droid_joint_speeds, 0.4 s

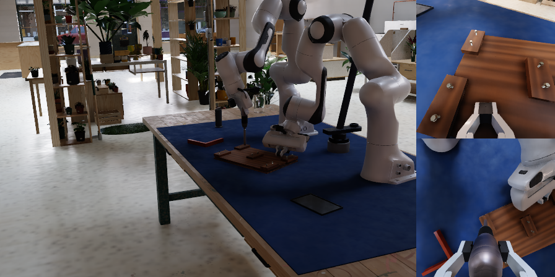R joints 19 -5 5 145 10 61 -163, 394 -188 194, -38 0 -93, 0 100 0, 34. L joints 66 31 5 132 -65 62 -17, 314 14 30, 65 49 -58, 60 -80 0, 0. Camera 1181 1678 610, -30 -92 -26, -95 32 -3

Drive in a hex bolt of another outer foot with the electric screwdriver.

[0.00, -0.06, 0.00, -0.01, 0.00, 0.07, 0.01, 1.00, 0.00, 0.00, 0.00, 0.00, 0.00, 0.00, 0.00, 1.00]
